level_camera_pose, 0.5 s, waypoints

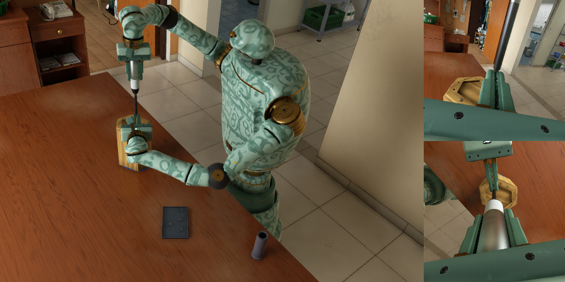R -216 690 1215, 0 100 0, -97 0 -26, 31. L -214 864 1205, -17 0 99, 99 -1 17, 2. Base. Camera 1133, 6 62 78, 100 -9 0
R446673554500600500403500474031 L446716551483500599599499517002 B500500500

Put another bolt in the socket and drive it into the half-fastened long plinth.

R446673554500600500403500474000 L446714551483500599599500517004
